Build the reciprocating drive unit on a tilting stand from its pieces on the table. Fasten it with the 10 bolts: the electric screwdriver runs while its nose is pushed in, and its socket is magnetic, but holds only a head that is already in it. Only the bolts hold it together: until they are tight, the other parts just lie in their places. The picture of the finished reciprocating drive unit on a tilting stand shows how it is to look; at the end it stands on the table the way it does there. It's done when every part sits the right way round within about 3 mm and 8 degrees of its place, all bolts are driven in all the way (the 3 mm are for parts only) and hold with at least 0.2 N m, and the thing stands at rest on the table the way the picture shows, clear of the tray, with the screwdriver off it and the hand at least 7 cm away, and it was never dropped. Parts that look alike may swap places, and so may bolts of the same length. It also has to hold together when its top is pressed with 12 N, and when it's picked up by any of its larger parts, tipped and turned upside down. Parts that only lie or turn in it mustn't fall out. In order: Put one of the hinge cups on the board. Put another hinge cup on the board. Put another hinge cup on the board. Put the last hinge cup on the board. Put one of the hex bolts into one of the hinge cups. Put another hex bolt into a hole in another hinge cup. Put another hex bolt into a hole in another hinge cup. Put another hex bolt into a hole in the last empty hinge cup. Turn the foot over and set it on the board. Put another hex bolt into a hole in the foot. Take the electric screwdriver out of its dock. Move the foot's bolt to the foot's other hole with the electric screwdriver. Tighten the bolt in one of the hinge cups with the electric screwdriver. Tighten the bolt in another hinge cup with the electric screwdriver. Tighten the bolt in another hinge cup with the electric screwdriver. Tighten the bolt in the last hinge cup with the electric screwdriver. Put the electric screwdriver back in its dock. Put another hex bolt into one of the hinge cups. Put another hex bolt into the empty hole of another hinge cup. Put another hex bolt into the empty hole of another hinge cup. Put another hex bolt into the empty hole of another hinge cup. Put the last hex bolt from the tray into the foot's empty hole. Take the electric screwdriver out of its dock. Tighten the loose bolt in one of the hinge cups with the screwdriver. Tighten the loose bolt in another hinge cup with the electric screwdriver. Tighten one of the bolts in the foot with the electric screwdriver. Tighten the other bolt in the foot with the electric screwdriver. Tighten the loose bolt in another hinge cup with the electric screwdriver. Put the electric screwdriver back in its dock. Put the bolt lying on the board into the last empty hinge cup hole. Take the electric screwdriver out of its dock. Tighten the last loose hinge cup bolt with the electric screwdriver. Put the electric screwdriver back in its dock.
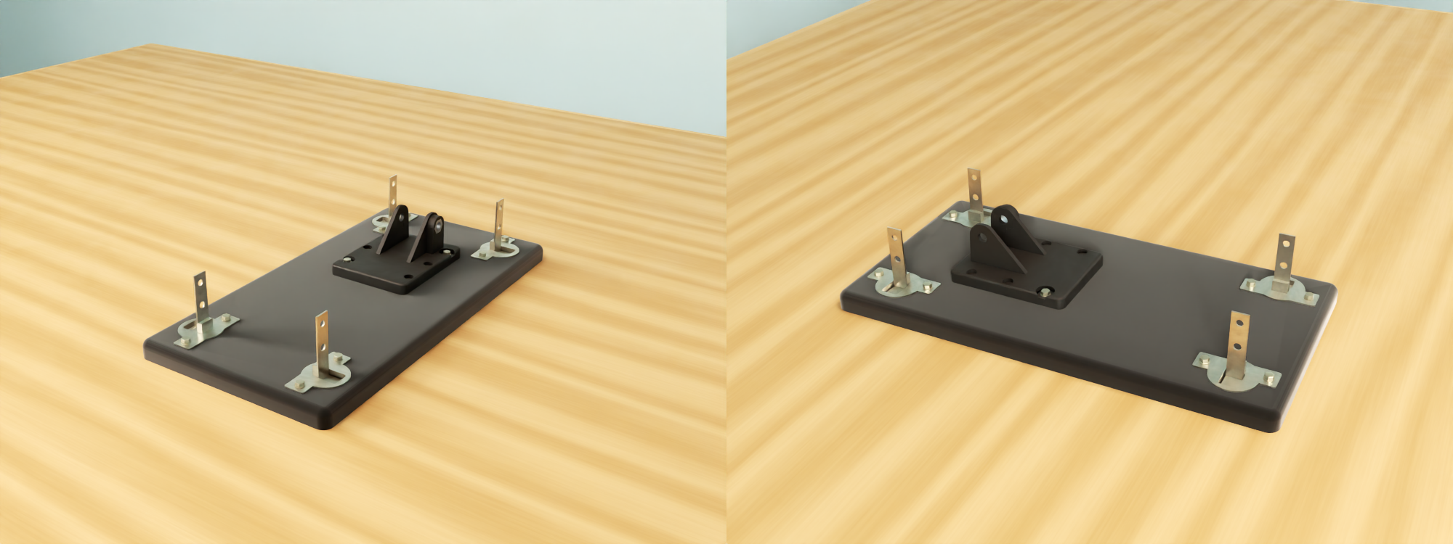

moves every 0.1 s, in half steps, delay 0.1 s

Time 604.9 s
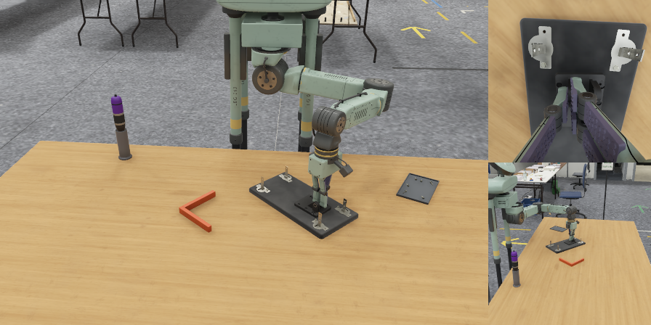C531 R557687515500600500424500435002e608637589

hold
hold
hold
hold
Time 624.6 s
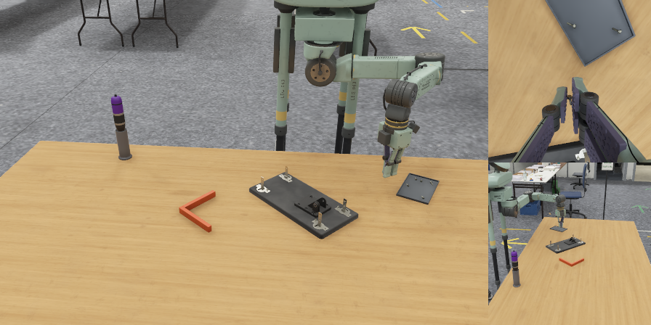C531 R602675539500600500544500410006e656622613

R389472497500494502500
R389482497502494500500
R391490498502492500500e463482431
R392496496500492502500
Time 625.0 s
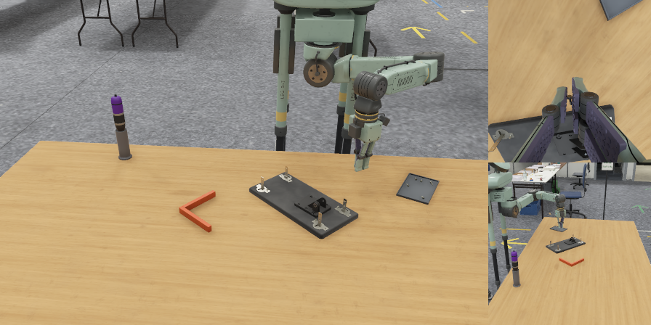C531 R579671539501600501549500413006e649618599

R390500496500494502500
R392502494500494502500e446488427
R390504494500492500500
R393502492500492500500
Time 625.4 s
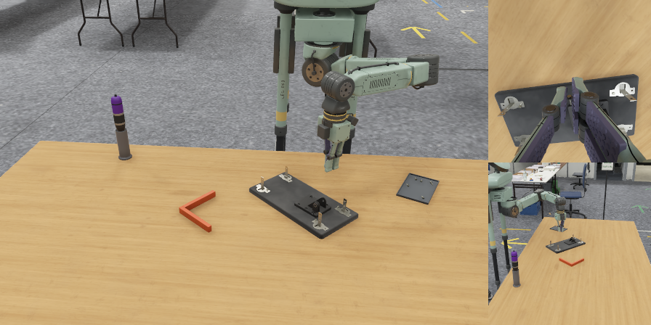C531 R557672538501600501553500415006e637615583

R391502492500494502500e428492433
R386500493500494502500
R386498495498492501500
R382496496498492500500e408488440
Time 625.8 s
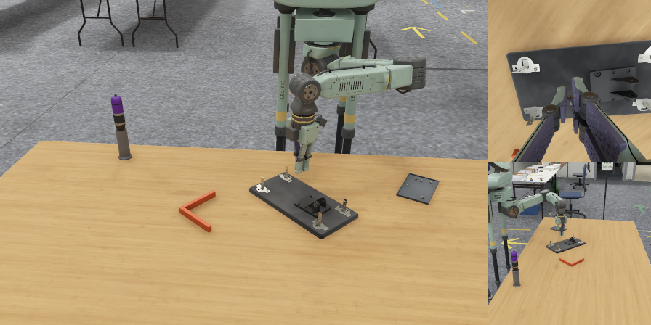C531 R534672537500600500557500418006e621614569

R386496497500494500500
R387500499500494502500e404492454
R393510500500492502500
R393518498498492501500
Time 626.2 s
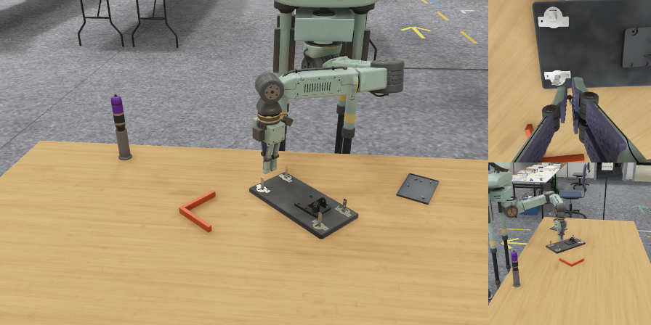C531 R511672537500600501561500421006e601612560

R396526497500494502500e406512471
R396530497500494502500
R396530497500492502500
R400532498498492501500e404518487
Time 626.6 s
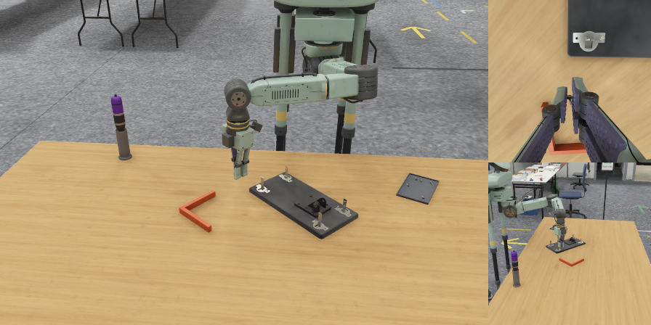C531 R492678536500600501565501424006e580616555

R403536499498494501500
R424536500498496501500
R453538499
R481530495
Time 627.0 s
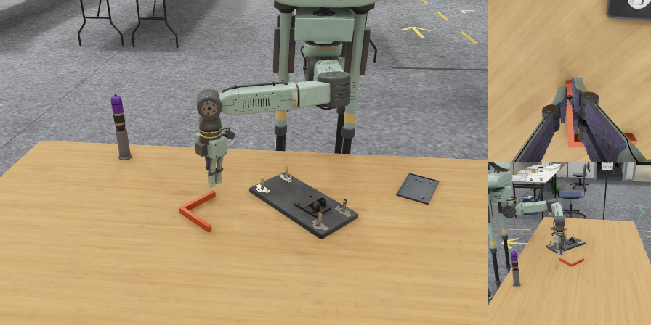C531 R476685536500600500567500426006e565620554

R497522497
R503512497
hold
hold
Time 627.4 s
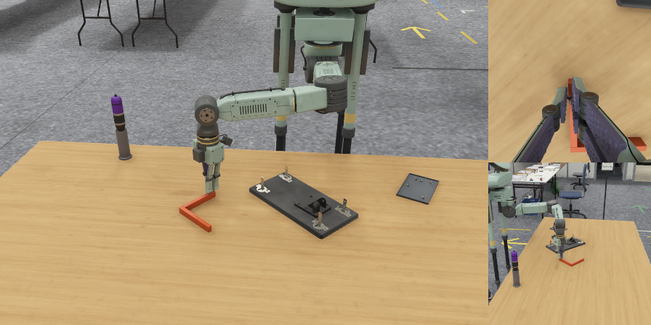C531 R475688536500600500567500426006e564622553

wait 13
R500504500e498494501
R500506500
R502508500
R502506499
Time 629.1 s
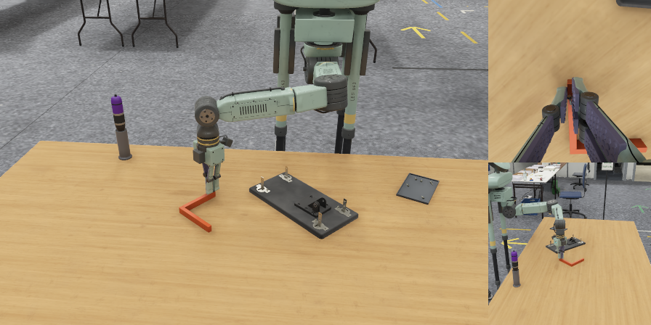C531 R476689536500600500567500426006e564621554

hold
R500504500
hold
hold
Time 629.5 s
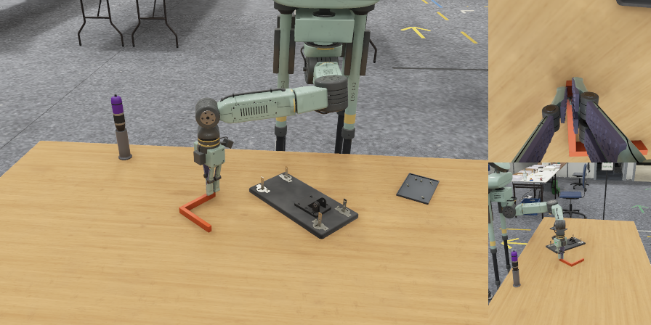C531 R476690536500600500567500426006e565622554

hold
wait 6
R498502501502500499500
hold
hold
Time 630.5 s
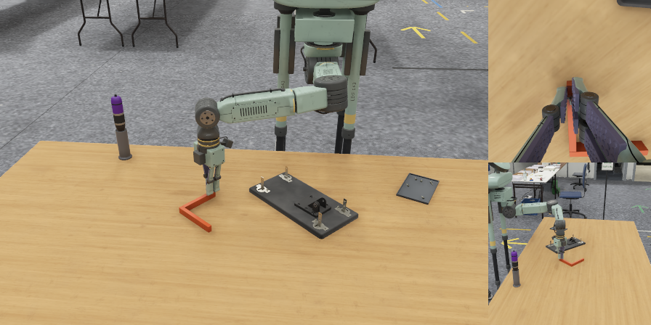C531 R476690536500600501567500426006e564622554

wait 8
R500502500500500500514
R500502500500500500506
hold
hold
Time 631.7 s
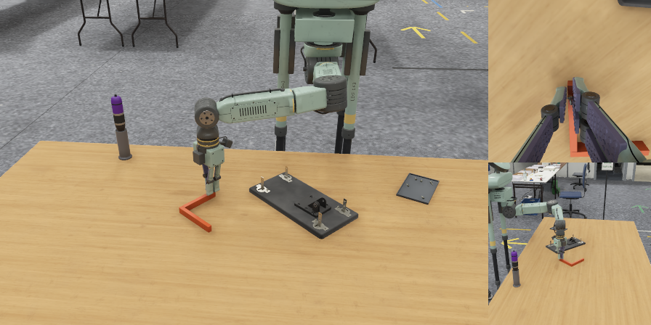C531 R475689536500600501567500426019e564622554

R502502499
R500498500
R500490500
R500476500500502500500
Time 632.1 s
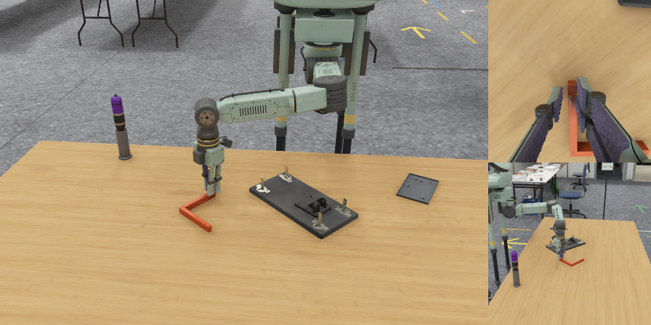C531 R475689536500600501567500426012e564622554

R500468500495510503500
R500470502490522506500
R501482502485538509500e527484500
R501494504481552510500
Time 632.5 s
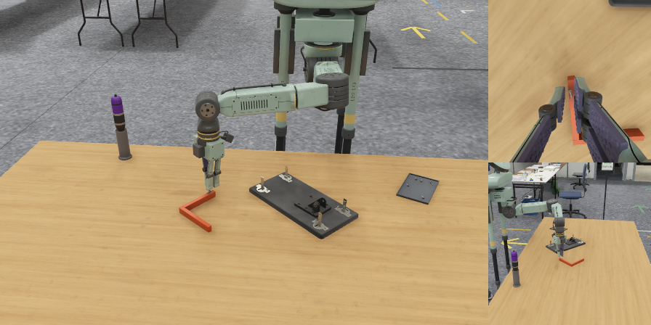C531 R476683536496600495555498417012e567619554

R503502503477560511504
R503504505473562510500e545498501
R505504503471560507500
R505504505468560504496
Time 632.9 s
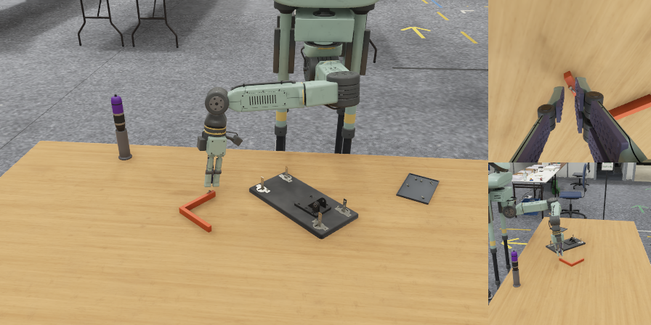C531 R476684537484597481517484403016e576618554

R505504505467560502500e540490506
R505502503465558500500
R503502503464556497500
R503502503462556495500
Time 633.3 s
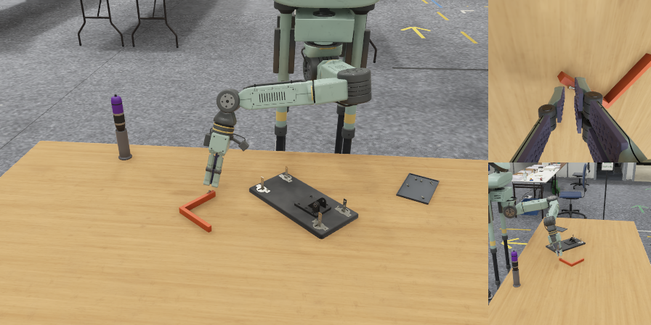C531 R477684538474591468482463409013e583616555

R503502505461554492500e523482508
R503502503461552492500
R503502505457552489500
R505502503455550489500e515476508
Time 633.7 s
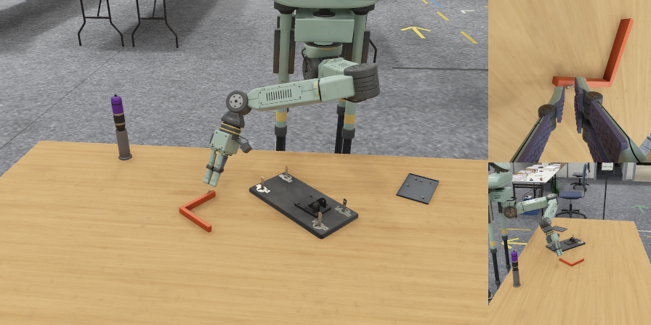C531 R478685539462580454446441441013e588613556

R503500505454548487500
R503500505452544484500
R503502505451544482500
R505502505451542482500
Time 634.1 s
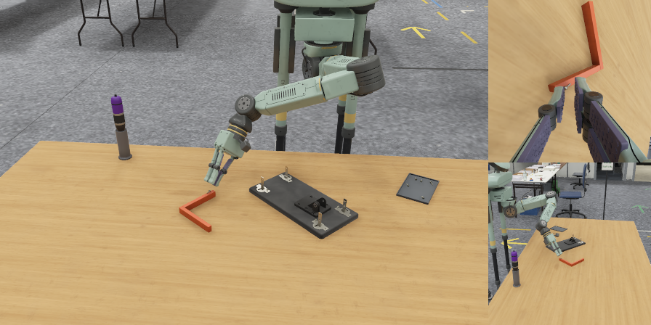C531 R478685540453567443426435485013e589608558

R505502503449538479500
R503502503448534479500
R501502504446534476500e491514494
R503500505444532476500
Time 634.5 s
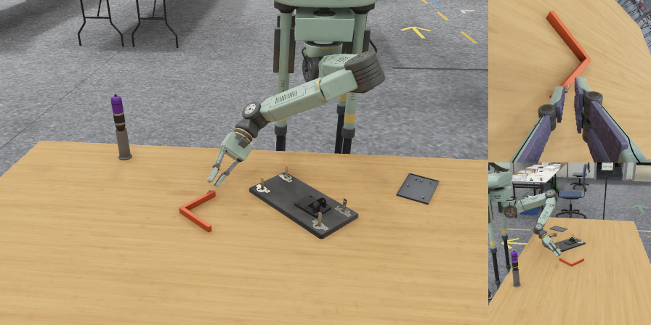C531 R479685540446554435419446522013e587608557

R505500503445528474500e483514494
R503502503443526474500e485524492
R501504502447522474500
R501506502452518478500e477520492
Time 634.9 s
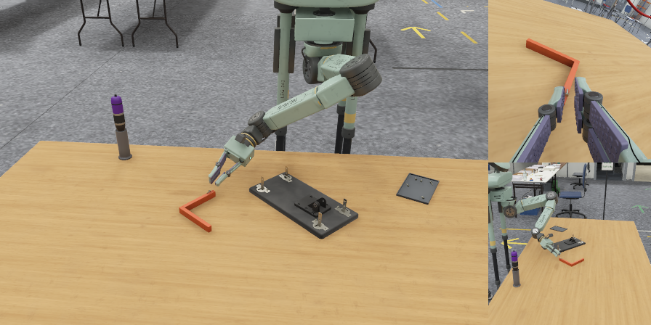C531 R480686541440536428420477555013e584612556

R498508500463512483500e486528490
R497518495478506488500e498540491
R496520491
R497516495
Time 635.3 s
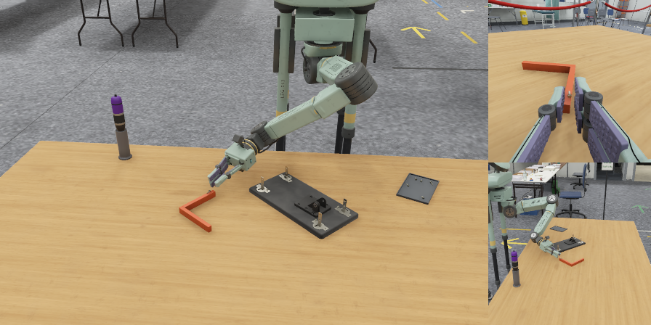C531 R480688541438526426423499564013e582618554

R497506497498500500500
hold
R500500500500500500500
hold
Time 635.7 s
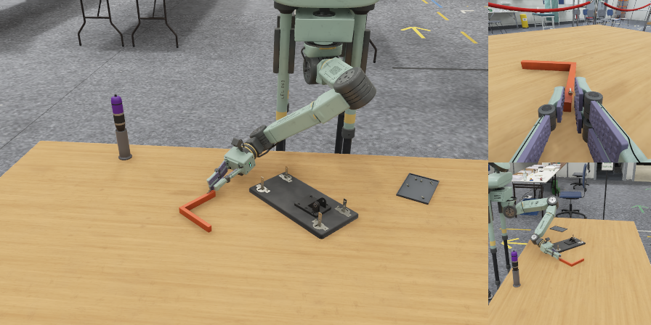C531 R479690540438526426423500564013e581618554

hold
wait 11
R496502499
R495502497
R491504494500498500500
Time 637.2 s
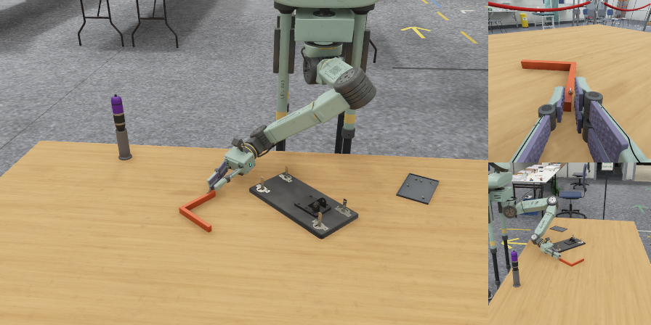C531 R479690540438526426423500564013e581619554

R490502491500496500500
R490502491
R494502492500498500500
R495502495
